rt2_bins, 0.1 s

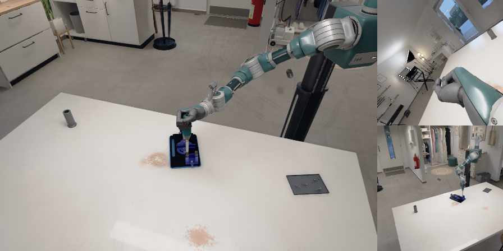R 218 -792 276, 91 -41 -9, -41 -91 0, 0, tips 35 65 102, 20 40 65, 5 37 68, -9 30 66, -21 29 65. Base. Camera 874 -910 886, -73 16 -66, 21 98 0

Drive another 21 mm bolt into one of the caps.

0 128 128 127 128 128 128 255 128 128 128 128 128 128 128 128 128 128 128 128 128 128 128 128 128 128
